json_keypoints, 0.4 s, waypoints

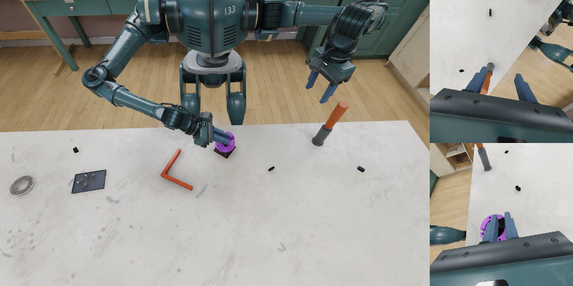R 449 40 109, 0 82 -58, 100 0 0, 15. L 400 319 278, 0 0 -100, -94 -35 0, 60. Base. Camera 881 -4 724, -56 0 -83, 3 100 -1
{"right": {"points": [448.9, -57.9, 178.5, 431.8, 40.2, 109.3, 466.9, 40.1, 109.4]}, "left": {"points": [400.5, 318.9, 397.8, 363.1, 305.1, 277.8, 437.7, 332.9, 277.8]}, "base": [0.0, 0.0, 0.000]}

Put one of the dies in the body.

{"right": {"points": [448.8, -53.7, 176.7, 439.4, 44.1, 107.1, 459.4, 44.0, 107.1]}, "left": {"points": [400.8, 319.1, 398.0, 363.3, 305.2, 278.0, 438.0, 332.9, 277.9]}}
